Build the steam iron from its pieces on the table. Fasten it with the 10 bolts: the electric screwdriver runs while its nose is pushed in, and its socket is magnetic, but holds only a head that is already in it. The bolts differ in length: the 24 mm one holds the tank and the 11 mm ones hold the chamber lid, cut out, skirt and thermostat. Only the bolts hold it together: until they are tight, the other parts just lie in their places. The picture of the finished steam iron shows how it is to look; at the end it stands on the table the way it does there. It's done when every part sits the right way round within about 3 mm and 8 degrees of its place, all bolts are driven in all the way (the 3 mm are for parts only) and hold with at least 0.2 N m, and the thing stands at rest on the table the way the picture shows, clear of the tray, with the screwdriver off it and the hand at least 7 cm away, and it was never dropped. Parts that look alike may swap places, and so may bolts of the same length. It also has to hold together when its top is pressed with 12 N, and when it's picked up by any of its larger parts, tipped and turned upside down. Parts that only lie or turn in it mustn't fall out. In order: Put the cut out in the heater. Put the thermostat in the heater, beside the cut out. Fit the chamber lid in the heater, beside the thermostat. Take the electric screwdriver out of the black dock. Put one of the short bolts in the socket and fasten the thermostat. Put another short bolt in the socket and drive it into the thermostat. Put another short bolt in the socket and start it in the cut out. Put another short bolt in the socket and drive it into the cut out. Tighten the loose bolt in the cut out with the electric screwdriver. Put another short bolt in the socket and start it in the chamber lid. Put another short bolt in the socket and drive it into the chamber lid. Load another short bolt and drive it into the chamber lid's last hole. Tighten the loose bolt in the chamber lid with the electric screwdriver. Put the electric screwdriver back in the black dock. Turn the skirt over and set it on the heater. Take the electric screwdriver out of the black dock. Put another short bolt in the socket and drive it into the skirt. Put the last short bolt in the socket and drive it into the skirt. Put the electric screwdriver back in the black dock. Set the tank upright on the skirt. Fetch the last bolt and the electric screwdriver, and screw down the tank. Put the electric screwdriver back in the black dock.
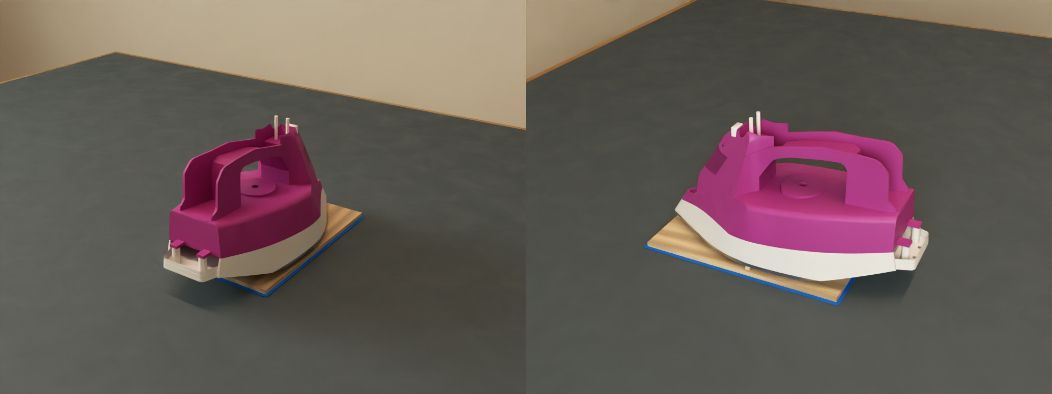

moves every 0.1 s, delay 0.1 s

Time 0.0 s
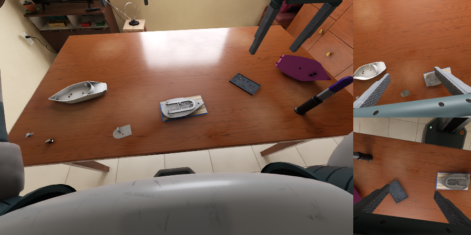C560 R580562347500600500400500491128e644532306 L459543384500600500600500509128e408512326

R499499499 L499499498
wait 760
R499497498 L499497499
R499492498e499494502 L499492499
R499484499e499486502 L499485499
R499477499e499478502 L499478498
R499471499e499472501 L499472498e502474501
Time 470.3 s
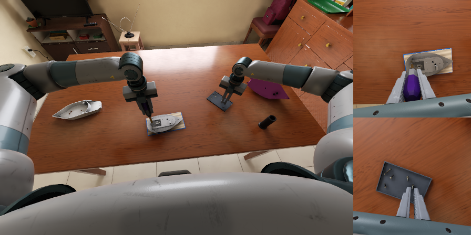C560 R578664372499600500583500444009e635572314 L466635336501600499598499522029e382569318

hold
hold
hold
hold
hold
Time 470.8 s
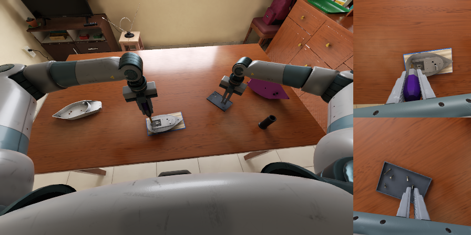C560 R578664372499600500583500444009e635572314 L466635336501600499598499522029e382569318

L499507499
hold
hold
hold
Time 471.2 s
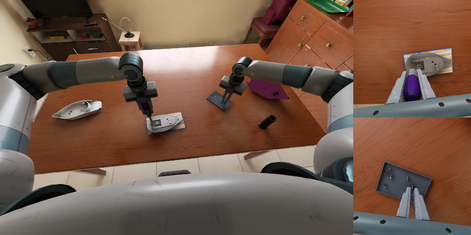C560 R578664372499600500583500444009e635572314 L466635336500600500598500522029e383569318

hold
hold
hold
hold
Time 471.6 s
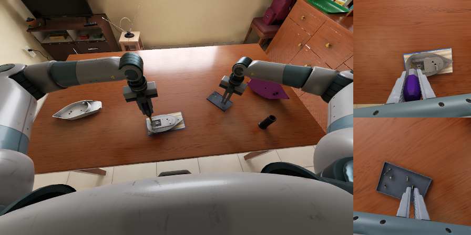C560 R578664372499600500583500444009e635572314 L466635336500600500598500522029e383569318

L498508499
hold
hold
hold
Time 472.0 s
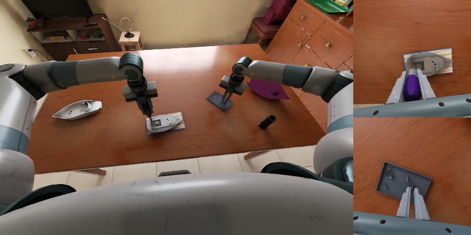C560 R578664372499600500583500444009e635572314 L466635336500600500598500522029e382569318

hold
hold
hold
hold
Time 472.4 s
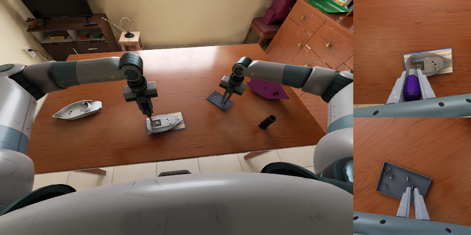C560 R578664372499600500583500444009e635572314 L466635336501600500598500522029e382569318

hold
hold
hold
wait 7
L498506499
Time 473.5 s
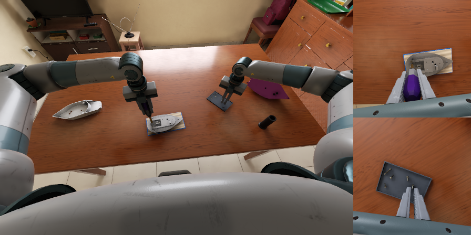C560 R578664372499600500583500444009e635572314 L466635336501600500598500522029e382569318

L498504499
L498502499
L498500499
L498498499
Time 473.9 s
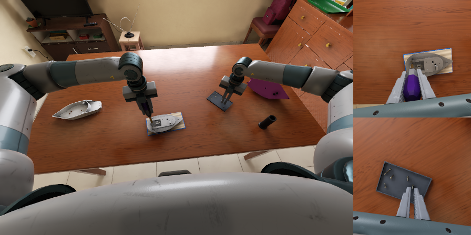C560 R578664372499600499583500444009e635572314 L466635336501600500598499522029e382569317

L499496499
L499495499
L499495499
L499495499
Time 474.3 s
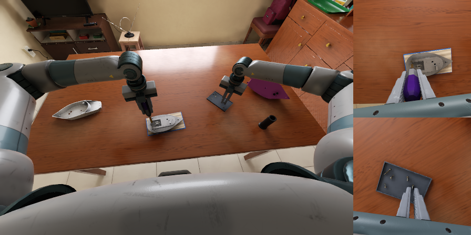C560 R578664372499600499583500444009e636572314 L466634336501600500598499522029e382568317

hold
hold
hold
hold
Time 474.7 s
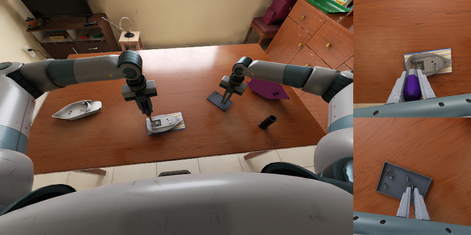C560 R578664371499600499583500444009e636572313 L465633335500600500598500522029e382567317

hold
hold
hold
hold
L499497498
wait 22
L500499499
L500500500
hold
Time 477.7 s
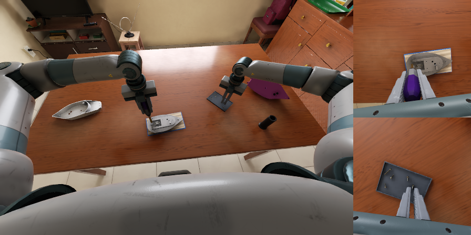C560 R578664371499600499583500444009e636572313 L465633335500600500598500522029e382567317

L500500500
hold
L499499499
L499499499
hold
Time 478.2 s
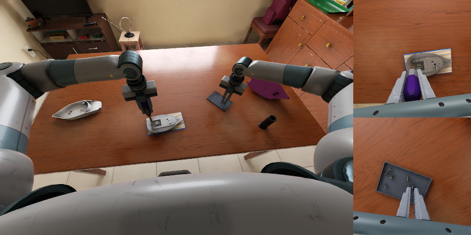C560 R578664371499600499583500444009e636572313 L466634336500600500598500522029e382567317

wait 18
L499499499
L499500499
L499501499
L500502499
L500502499
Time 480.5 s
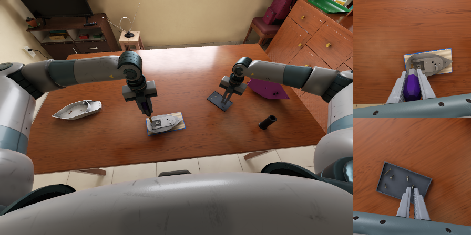C560 R578664371499600499583500444009e636572313 L465634336500600500598500522029e382568317

L500503499
L499504499
L499504499
L499505499
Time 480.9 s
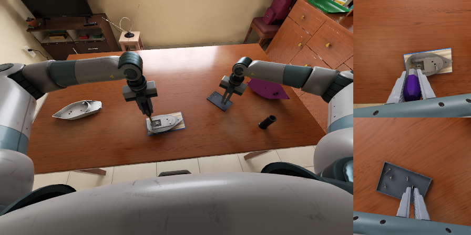C560 R578664372499600499583500444009e636572314 L466635336501600500598499522029e382568317

L499505500
L499505500
L499505500
hold
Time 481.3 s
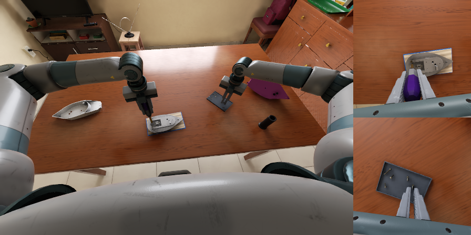C560 R578664372499600500583500444009e636572314 L466635336501600499598500522029e382569318

L498505499
hold
hold
hold
L499506500
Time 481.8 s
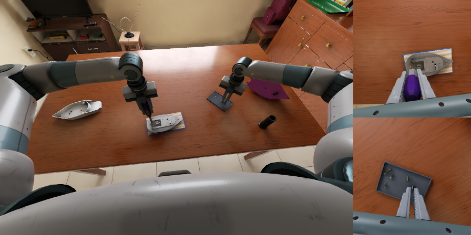C560 R578664372499600499583500444009e635572314 L466635336501600500598499522029e382569318

hold
hold
L498506499
hold
hold
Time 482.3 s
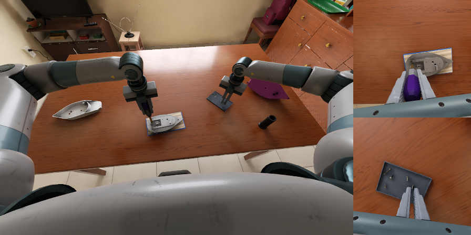C560 R578664372499600500583500444009e635572314 L466635336501600499598500522029e383569318

hold
hold
hold
hold
L498507499
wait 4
L499508500
hold
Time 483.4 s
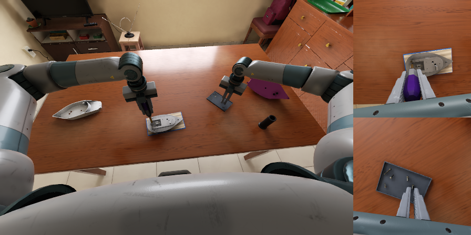C560 R578664372499600500583500444009e635572314 L466635336501600500598499522029e382569318

hold
hold
L498508499
hold
hold
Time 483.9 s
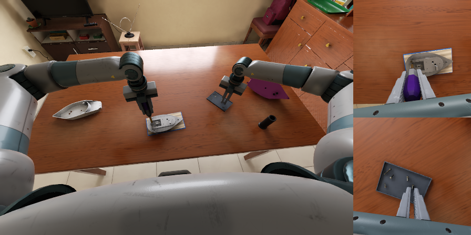C560 R578664372499600500583500444009e635572314 L466635336500600499598500522029e383569318

hold
hold
hold
hold
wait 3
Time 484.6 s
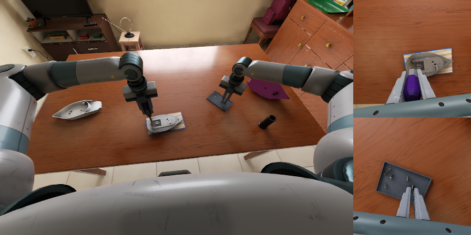C560 R578664372499600500583500444009e635572314 L466635336501600499598499522029e382569318

hold
hold
hold
hold
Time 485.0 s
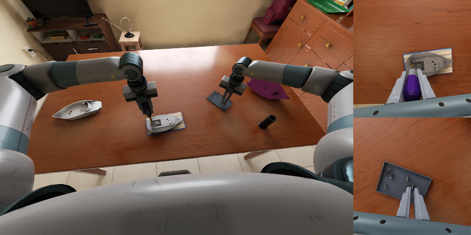C560 R578664372499600500583500444009e635572314 L466635336501600499598499522029e382569318

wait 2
L498507499
L498504499
L498502499
L498500499
L499498499
L499497499
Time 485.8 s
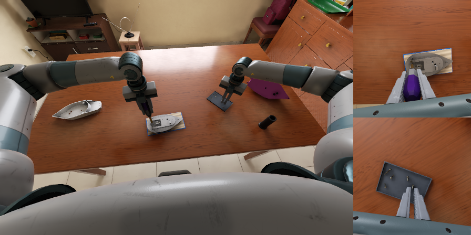C560 R578664372499600499583500444009e635572314 L466635336501600499598499522029e382569317

L499496499
L499495499
hold
L499496499
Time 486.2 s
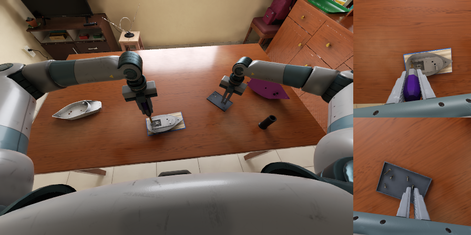C560 R578664372499600499583500444009e636572313 L466634336500600500598500522029e382568317

hold
hold
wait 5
L500498499
L500497499
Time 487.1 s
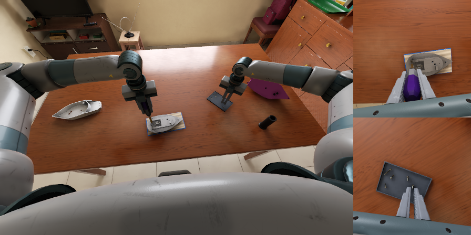C560 R578664371499600499583500444009e636572313 L465634336500600500598500522029e382568317

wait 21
L499499499
hold
hold
L499500499
hold
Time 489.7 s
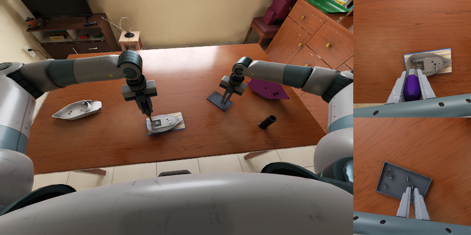C560 R578664371499600499583500444009e636572313 L465633336500600500598500522029e382567317

hold
hold
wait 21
L499500499
L499501499
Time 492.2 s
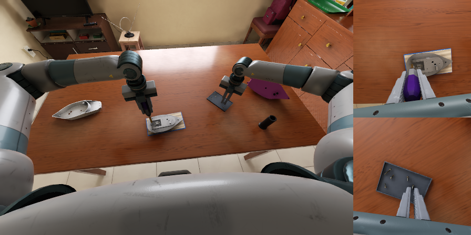C560 R578664371499600499583500444009e636572313 L465634336500600500598500522029e382568317

L499502498
L500501499
L500503499
L499503499
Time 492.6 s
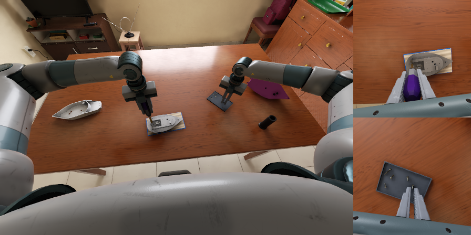C560 R578664372499600500583500444009e636572314 L466634336501600500598499522029e382568317

L499504499
L499504499
L498505499
L498505499
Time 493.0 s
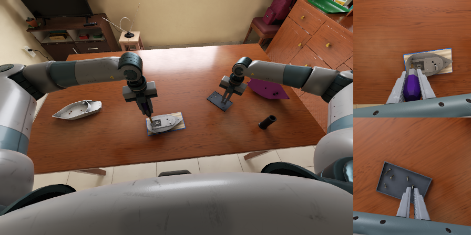C560 R578664372499600499583500444009e636572314 L466635336501600500598499522029e382569317

L498505499
Le502500501
L499505499
hold
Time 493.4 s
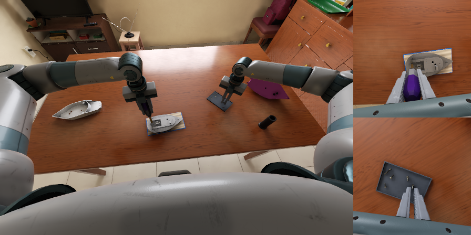C560 R578664372499600500583500444009e635572314 L465635336501600500598499522029e382569317

hold
hold
hold
L498506499
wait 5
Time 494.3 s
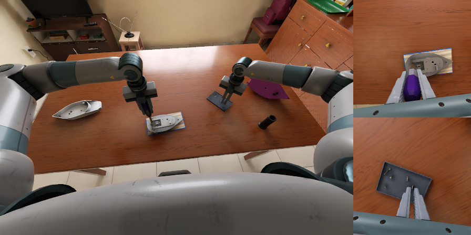C560 R578664372499600500583500444009e635572314 L466635336501600500598499522029e382569318

hold
hold
L498507499
hold
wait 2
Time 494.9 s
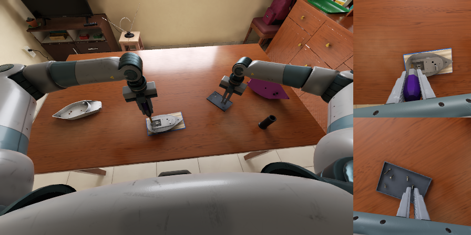C560 R578664372499600500583500444009e635572314 L465635336501600500598499522029e382569318

hold
hold
hold
hold
L498508499
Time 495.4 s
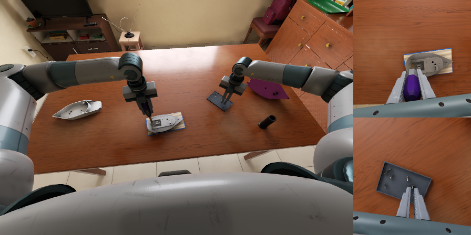C560 R578664372499600500583500444009e635572314 L465635336501600500598499522029e382569318

hold
hold
hold
hold
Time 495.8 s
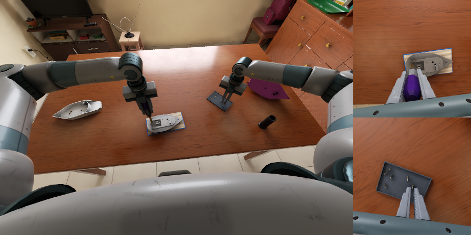C560 R578664372499600500583500444009e635572314 L465635336501600500598499522029e382569318

hold
hold
hold
hold
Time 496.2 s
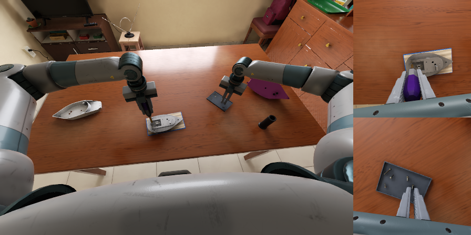C560 R578664372499600500583500444009e635572314 L465635336501600500598499522029e382569318

hold
hold
hold
hold
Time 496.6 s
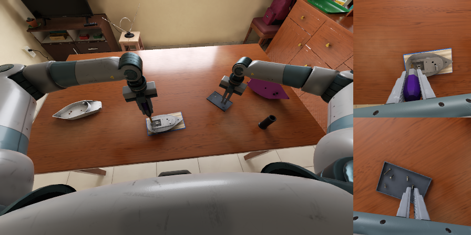C560 R578664372499600500583500444009e635572314 L465635336501600500598499522029e382569318

hold
hold
hold
hold
hold
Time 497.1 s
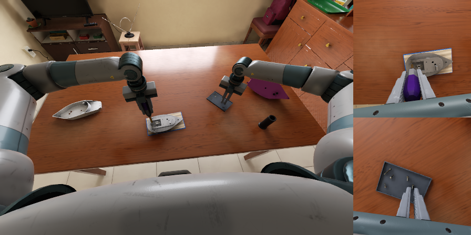C560 R578664372499600500583500444009e635572314 L465635336501600500598499522029e382569318

L499507499
L499505499
L498503499
L498501499
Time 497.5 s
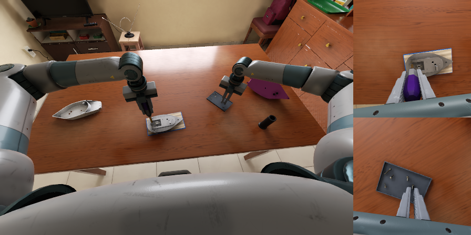C560 R578664372499600500583500444009e635572314 L466635336501600500598499522029e382569318

L498499498
L498497498
L499496498
L499495499
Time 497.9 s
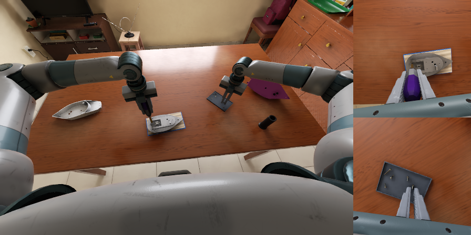C560 R578664372499600499583500444009e636572314 L466634336501600500598499522029e382568317

L499495499
hold
hold
hold
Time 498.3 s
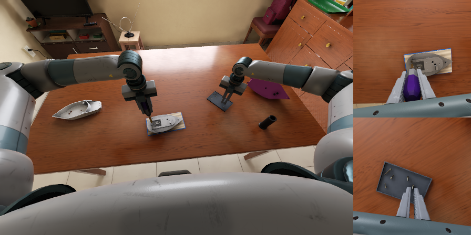C560 R578664371499600499583500444009e636572313 L465633336500600500598500522029e382567317

hold
hold
L499499499
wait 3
L500497499
hold
hold
L499498498
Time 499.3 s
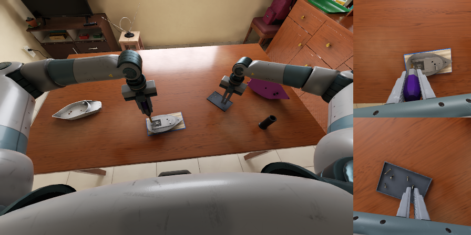C560 R578664371499600499583500444009e636572313 L465633336500600500598500522029e382567317

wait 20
L500499499
L500500500
hold
L500500499
hold
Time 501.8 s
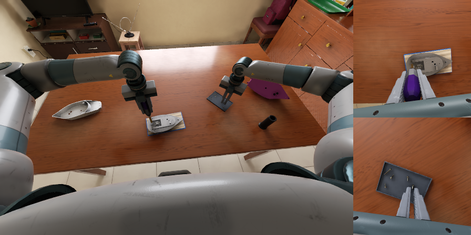C560 R578664371499600499583500444009e636572313 L465633336500600500598500522029e382567317

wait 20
L499499499
L499500499
L499501499
L499501499
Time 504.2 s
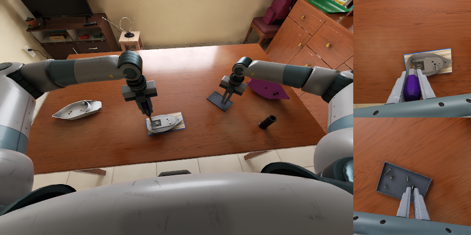C560 R578664371499600499583500444009e636572313 L465634336500600500598500522029e382568317

L499501499
L499502499
L499503499
L499504500
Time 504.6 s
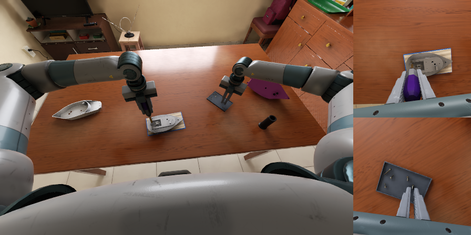C560 R578664372499600499583500444009e636572313 L465634336501600500598499522029e382568317

L499505500
L499505500
L499505499
L499505499
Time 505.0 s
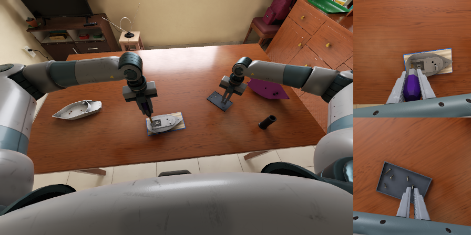C560 R578664372499600499583500444009e636572314 L466635336501600500598499522029e382569317

hold
L498505499
hold
hold
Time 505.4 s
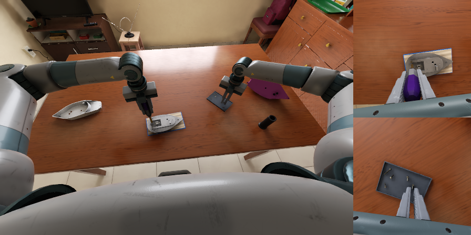C560 R578664372499600500583500444009e635572314 L466635336501600500598499522029e382569318

hold
hold
hold
hold
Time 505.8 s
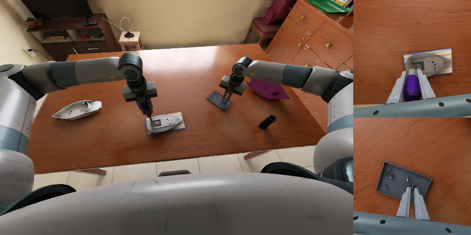C560 R578664372499600499583500444009e635572314 L465635336501600500598499522029e382569317

L498506499
hold
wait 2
L499507499
hold
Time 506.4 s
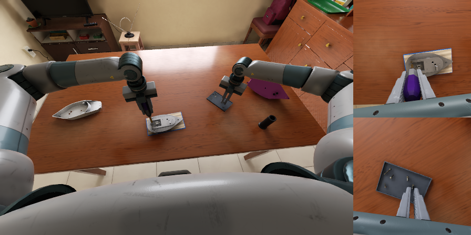C560 R578664372499600500583500444009e635572314 L465635336501600500598499522029e382569317

hold
hold
hold
hold
L498507499
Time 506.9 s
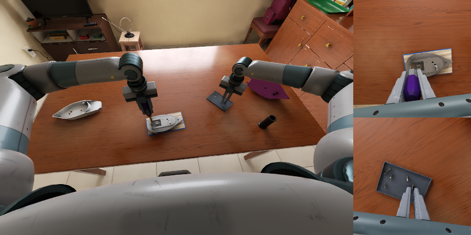C560 R578664372499600500583500444009e635572314 L466635336501600500598499522029e382569318

hold
hold
hold
L498508499
